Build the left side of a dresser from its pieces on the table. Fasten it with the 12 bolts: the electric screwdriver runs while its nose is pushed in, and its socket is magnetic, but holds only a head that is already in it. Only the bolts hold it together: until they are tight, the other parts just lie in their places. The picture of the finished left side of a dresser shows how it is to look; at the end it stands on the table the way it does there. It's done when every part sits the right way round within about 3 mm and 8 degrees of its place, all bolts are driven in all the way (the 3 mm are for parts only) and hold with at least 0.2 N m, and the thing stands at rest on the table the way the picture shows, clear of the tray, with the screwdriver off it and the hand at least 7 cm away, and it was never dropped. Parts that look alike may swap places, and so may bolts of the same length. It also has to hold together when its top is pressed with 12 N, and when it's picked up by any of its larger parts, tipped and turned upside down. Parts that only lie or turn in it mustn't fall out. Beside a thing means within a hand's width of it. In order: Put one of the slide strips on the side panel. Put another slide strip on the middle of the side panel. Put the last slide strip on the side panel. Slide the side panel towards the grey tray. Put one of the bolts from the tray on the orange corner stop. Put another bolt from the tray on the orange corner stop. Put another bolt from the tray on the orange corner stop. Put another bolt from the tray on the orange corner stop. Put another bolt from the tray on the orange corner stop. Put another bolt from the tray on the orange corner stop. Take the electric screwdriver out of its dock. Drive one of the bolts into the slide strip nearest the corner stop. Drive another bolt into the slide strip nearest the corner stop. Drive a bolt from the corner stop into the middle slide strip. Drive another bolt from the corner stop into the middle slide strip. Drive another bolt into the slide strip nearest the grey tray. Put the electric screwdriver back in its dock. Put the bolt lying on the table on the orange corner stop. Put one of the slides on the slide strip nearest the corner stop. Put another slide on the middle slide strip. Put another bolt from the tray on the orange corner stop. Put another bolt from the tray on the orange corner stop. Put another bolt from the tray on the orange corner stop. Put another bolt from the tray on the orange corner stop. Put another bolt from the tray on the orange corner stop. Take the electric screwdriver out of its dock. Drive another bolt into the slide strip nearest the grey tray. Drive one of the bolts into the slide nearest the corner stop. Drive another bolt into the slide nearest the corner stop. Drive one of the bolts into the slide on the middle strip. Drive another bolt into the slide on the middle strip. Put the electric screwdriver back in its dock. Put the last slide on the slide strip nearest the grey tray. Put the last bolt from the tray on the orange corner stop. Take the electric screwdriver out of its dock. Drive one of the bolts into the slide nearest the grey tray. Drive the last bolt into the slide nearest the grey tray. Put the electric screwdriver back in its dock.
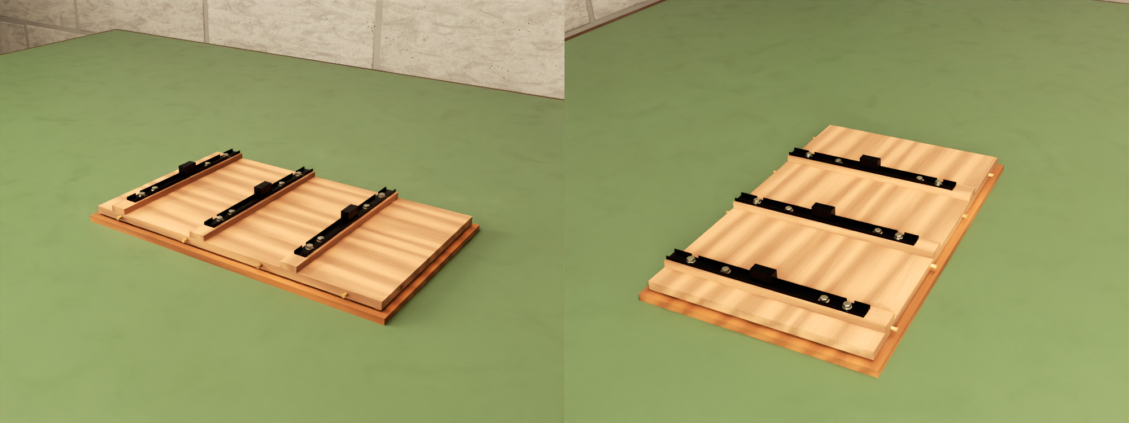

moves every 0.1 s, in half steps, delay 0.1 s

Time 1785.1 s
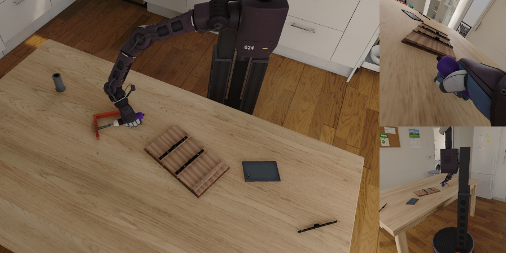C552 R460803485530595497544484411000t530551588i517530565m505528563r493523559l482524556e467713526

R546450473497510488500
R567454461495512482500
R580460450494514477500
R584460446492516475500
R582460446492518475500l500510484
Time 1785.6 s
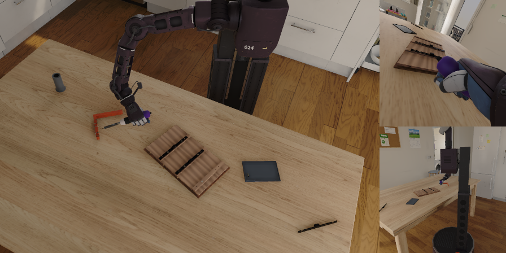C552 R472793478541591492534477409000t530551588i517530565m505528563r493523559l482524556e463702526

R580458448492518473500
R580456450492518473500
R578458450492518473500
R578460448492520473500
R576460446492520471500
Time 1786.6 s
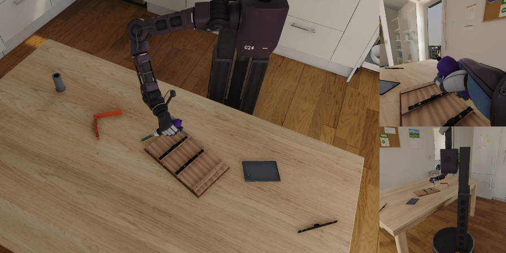C552 R510772450570561463488459409000t530551588i517530565m505528563r493523559l482524556e465708528

R576452444491524465500
R574452443491526465500
R572454443491526465500
R572456445489528461500
R572458445489530459500
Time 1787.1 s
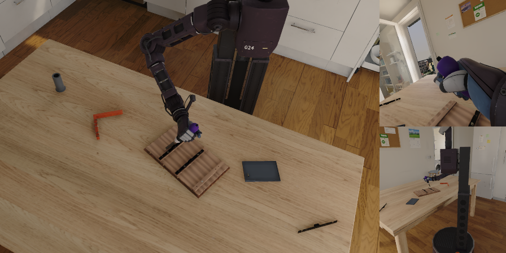C552 R528761436575536445459461418000t530551588i517530565m505528563r493523559l482524556e479732534

R572462447489530459500
R572464451489530461500
R567470457489528463500
R561478462491526463500
R551488468492522467500
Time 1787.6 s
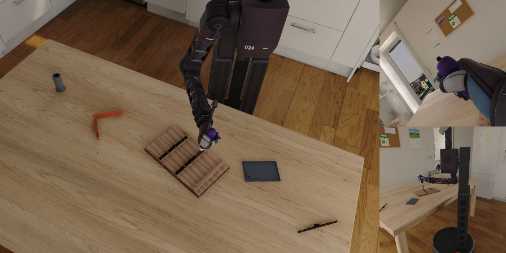C552 R544750423567504426429473435000t530551588i517530565m505528563r493523559l482524556e521759535

R542496475494518473500l501510484
R529506484497514482500
R519514493m501509478
R508516499
hold
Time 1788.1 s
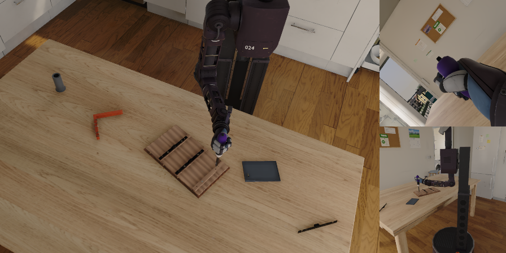C552 R552749417555488417417485447000t530551588i517530565m505528563r493523559l482524556e534761529

hold
hold
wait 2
Rm500509478r498511482
hold
hold
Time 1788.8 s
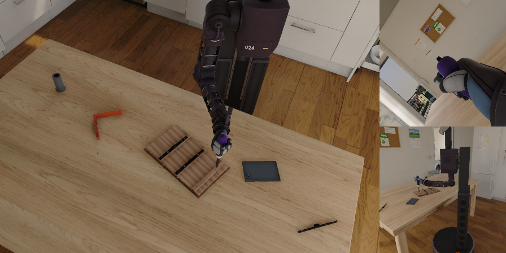C552 R552751417555488417417485446000t530551588i517530565m505528563r492523559l482524556e533761529

hold
hold
Rr499511482
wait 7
R504502502500500502500
R504506502
R504506502498500504500
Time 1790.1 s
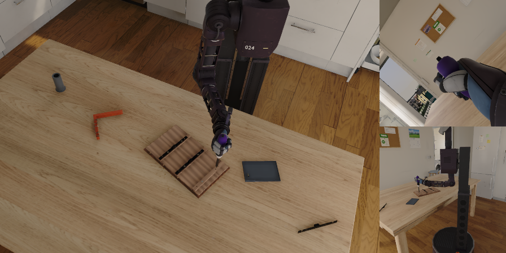C552 R552751417555488417417485446000t530551588i517530565m505528563r493523559l482524556e533761529

R502506502l500510484
hold
hold
hold
hold
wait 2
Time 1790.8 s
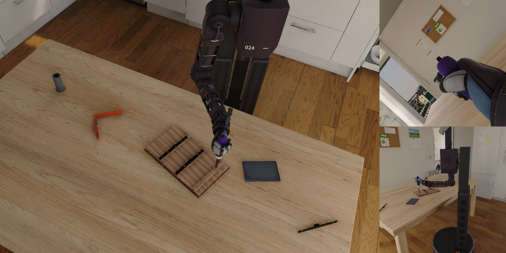C552 R553752417555488418417483447000t530551588i517530565m505528563r493523559l482524556e530761528

hold
hold
hold
hold
Rr499511483
hold
Rl501510484
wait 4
R502500500
R502504498
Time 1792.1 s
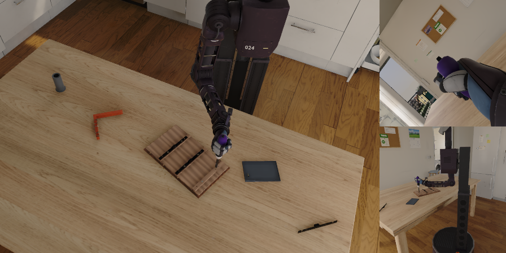C552 R553752417555488418417483447000t530551588i517530565m505528563r493523559l482524556e530761528

R502508498m500509478
R502510498
R502508500
R502508500
R502508500
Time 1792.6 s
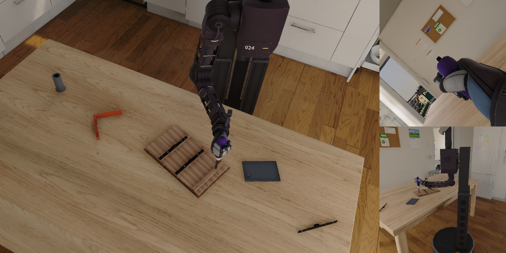C552 R553754417555488418417483447000t530551588i517530565m504528563r493523559l482524556e529761528

R502508500
R502508500
R504510500
R504510498
hold
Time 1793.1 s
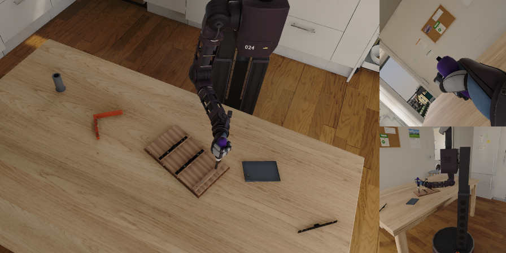C552 R553756417555488418417483447000t530551588i517530565m504528563r493523559l482524556e528761527

R504506498
hold
hold
hold
R502506498
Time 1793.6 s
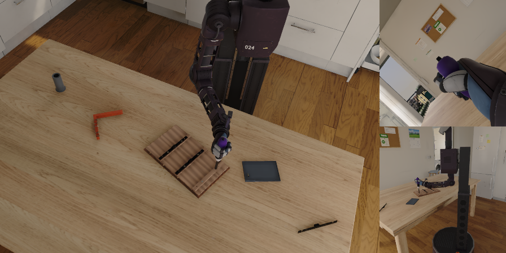C552 R553756417556489418417483447000t530551588i517530565m504528563r493523559l482524556e528761527

hold
hold
hold
R502506500
hold
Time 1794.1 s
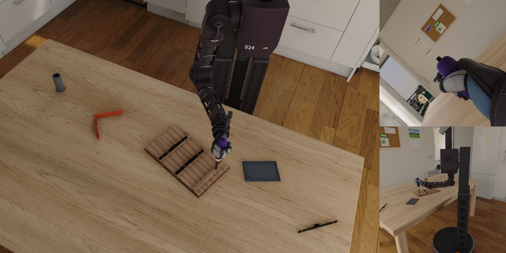C552 R553756417556489418417483446000t530551588i517530565m504528563r493523559l482524556e528761527

hold
hold
hold
R502506500
hold
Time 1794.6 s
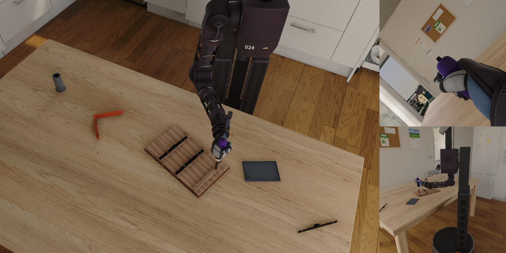C552 R553756417556489418417483446000t530551588i517530565m504528563r493523559l482524556e528761527

hold
R502506498
hold
hold
R502506500
